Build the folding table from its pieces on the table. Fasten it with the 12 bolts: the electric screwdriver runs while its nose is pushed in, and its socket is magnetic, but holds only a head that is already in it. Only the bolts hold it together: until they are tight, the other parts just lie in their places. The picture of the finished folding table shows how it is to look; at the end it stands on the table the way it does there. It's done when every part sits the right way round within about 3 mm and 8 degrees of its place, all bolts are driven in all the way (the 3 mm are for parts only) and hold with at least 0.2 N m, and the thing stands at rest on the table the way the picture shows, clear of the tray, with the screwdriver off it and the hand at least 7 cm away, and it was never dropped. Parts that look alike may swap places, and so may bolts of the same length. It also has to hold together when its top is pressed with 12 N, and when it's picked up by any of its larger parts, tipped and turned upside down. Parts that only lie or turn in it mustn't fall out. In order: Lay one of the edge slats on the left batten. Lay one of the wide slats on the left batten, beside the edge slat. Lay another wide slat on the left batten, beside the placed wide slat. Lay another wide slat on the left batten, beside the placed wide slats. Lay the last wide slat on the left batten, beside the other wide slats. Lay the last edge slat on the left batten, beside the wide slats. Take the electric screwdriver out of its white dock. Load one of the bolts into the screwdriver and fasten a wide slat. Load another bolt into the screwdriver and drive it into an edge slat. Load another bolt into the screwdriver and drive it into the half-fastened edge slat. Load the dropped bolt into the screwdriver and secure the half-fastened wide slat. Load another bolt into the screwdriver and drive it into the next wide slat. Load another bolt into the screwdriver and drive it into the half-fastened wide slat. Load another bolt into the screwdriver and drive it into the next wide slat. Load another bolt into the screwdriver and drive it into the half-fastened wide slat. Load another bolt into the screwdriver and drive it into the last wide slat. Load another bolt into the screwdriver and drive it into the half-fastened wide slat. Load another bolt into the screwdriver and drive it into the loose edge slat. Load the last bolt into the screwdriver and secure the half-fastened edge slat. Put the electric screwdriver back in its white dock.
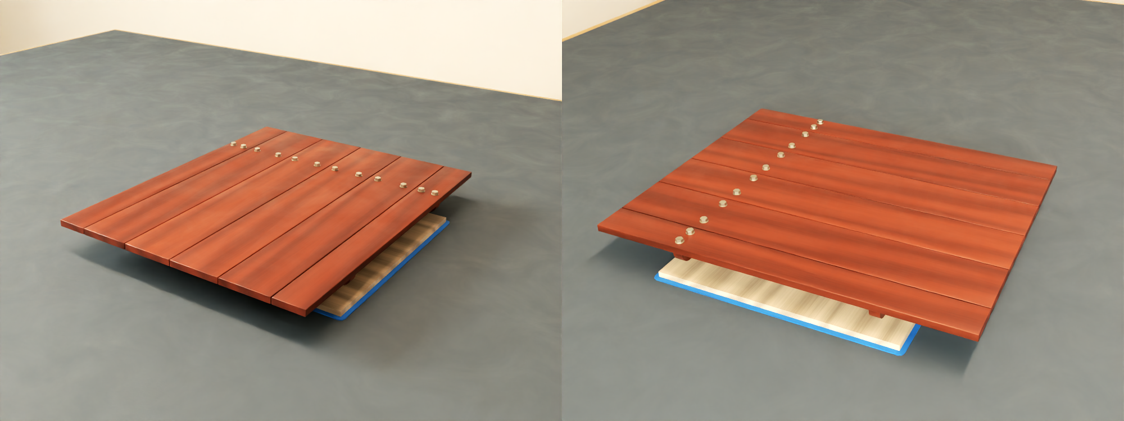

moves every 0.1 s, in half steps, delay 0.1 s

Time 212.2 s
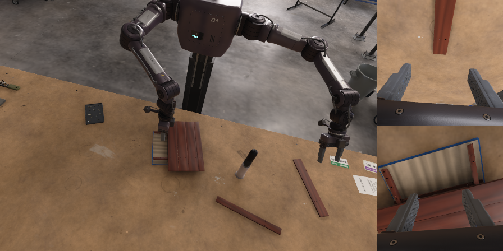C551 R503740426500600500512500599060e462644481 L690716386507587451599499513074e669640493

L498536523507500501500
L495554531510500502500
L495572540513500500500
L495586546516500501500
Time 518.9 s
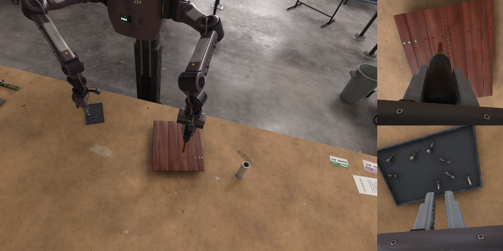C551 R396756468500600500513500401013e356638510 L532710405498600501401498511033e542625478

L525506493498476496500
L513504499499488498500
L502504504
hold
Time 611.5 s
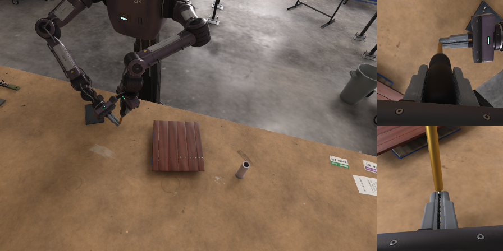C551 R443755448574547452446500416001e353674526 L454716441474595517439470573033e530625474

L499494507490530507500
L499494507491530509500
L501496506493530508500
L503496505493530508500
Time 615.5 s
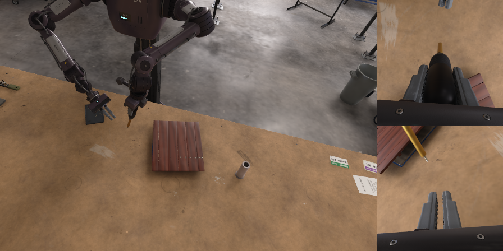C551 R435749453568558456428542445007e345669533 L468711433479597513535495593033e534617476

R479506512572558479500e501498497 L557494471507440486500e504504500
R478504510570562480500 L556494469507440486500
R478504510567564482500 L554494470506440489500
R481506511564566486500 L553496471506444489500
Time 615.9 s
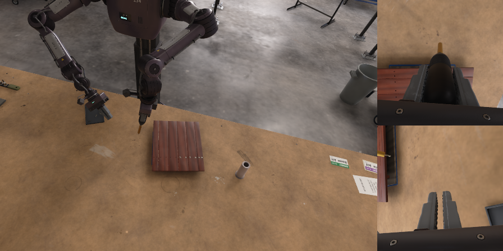C551 R429751455558572463429568520007e344669534 L482711425484598509482488598033e536618477

R481506511562570486500 L553496471504444489500
R479504512560572487500 L554494468503440488500
R477504513555572490500 L556494469503438488500e491506495
R476504511551572491500 L554494470502440490500
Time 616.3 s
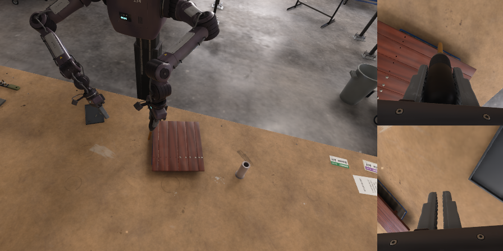C551 R425752457547583469463550578007e346671534 L495711417489599506440488579033e537620477

R476504511548574493500 L554494470500440491500
R476504511548578495500e517508483 L555494472499438489500
R476504511547582496500 L555496472499438489500
R478504510544584499500 L556496469500438491500
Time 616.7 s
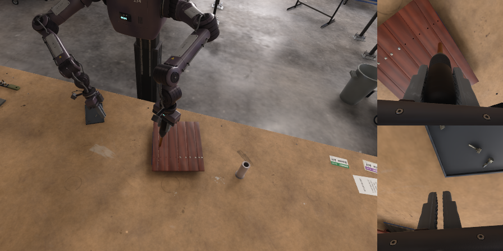C551 R420754459537590476512521597007e349674532 L506710411494600503412493547033e538622477

R478504515540586501500 L553496473499442494500
R475502514537586503500 L548498475497448493500
R475504514533588504500 L540500481497458493500
R476504511529590506500e527508477 L525506488498470496500
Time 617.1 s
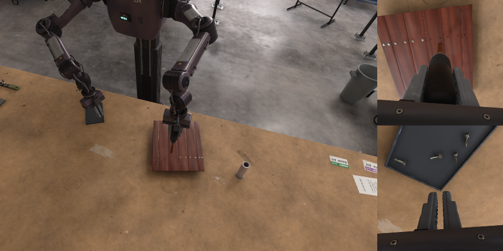C551 R415755462521597486576493564007e353677529 L518711404499600500400499503033e536625475

R476502511526590508500e523494469 L514508496499482498500
R475502514525590510500e516472459 L503506501
R477502513520586510500e511456453 L500502504
R479500512517580512500e512452455
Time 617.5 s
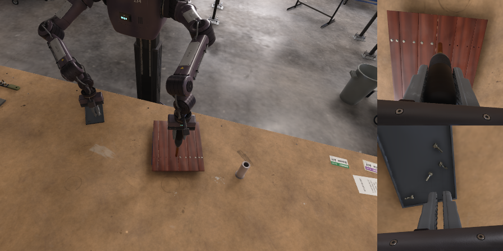C551 R410756464507600494600493500007e356672522 L520713402500600500400500495033e535627475

R483498510511562510500e513462463
R488498508506540508500e510474475 L498494505
R494498505504520503500
R497498504500508500500
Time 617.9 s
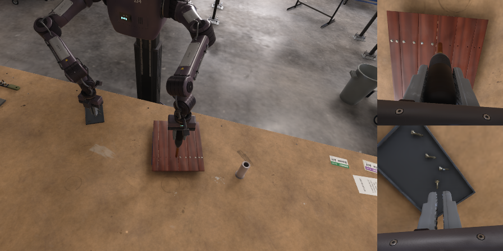C551 R407756465500600499594500467007e358666516 L520713402500600500400500495033e535627475

R497500504500502500500
hold
hold
hold
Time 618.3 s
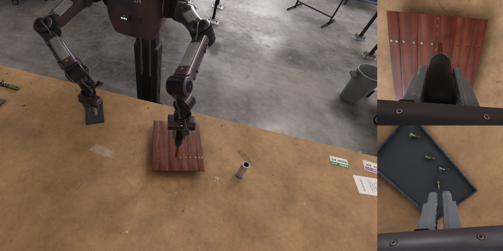C551 R407756465500600500594500466007e358666517 L520713402500600500400500495033e535627475

hold
R499498503
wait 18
R499500503 L497498508
R499504503 L497500512
R497512504500502500500 L499500512
R498518505 L499500507
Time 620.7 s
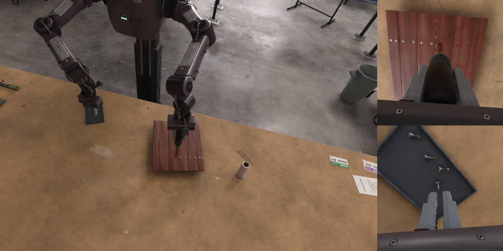C551 R407757465500600500594500466007e358667517 L520714403500600500400500495033e536627475

R498522505500502500500 L498500505
R497520504 L498500505
R497516504500502500500 L500500504
R497514504 L500502504
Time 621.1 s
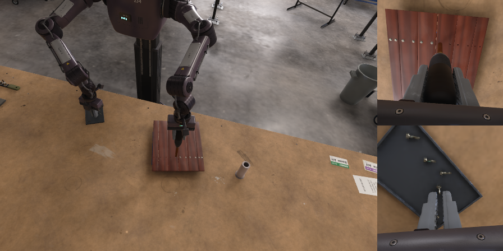C551 R407762465500600500593500464007e359669517 L520714403500600500400500495033e536628475

R498510501
R500506500
hold
hold
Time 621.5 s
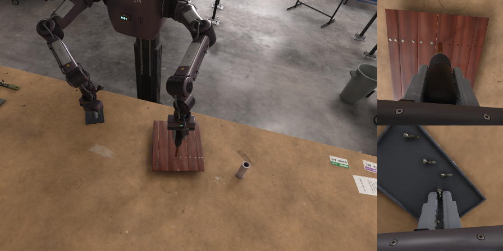C551 R406764465500600500593500464007e360669517 L520714403500600500400500495033e536628475

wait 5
L500500504
L502498504
Le489498496
hold
L503498505
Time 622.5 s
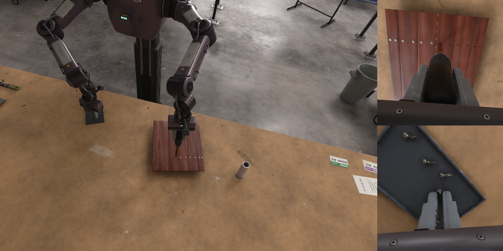C551 R406764465500600500593500464007e360669517 L520714403500600500400500495033e536627475

hold
L503498505
L503498505
hold
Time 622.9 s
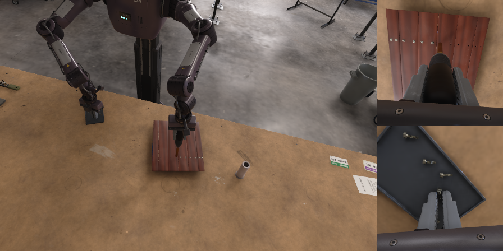C551 R406764465500600500593500464007e360669517 L521714404499600500400499495033e537627475

L497500504
L495502504
L495502504
hold
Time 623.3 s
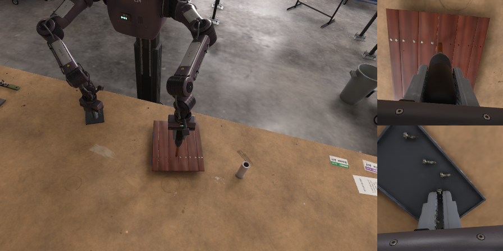C551 R406764465500600500593500464007e360669517 L520715404500600500400500495033e536627475

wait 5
L500500504
L500498504
L497498504
hold
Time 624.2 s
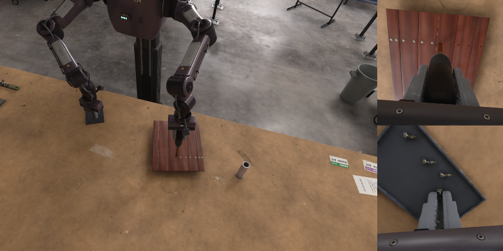C551 R406764465500600500593500464007e360669517 L520714404500600500400500495033e536627475

L495498504
L495498503
hold
hold
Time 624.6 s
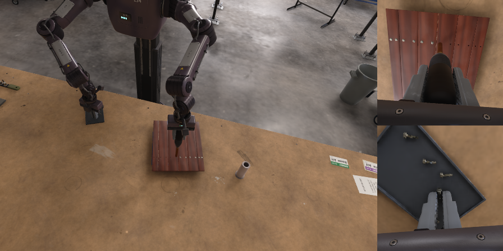C551 R406764465500600500593500464007e360669517 L520715403500600500400500495033e535627475

L500496504
L501498506
hold
hold
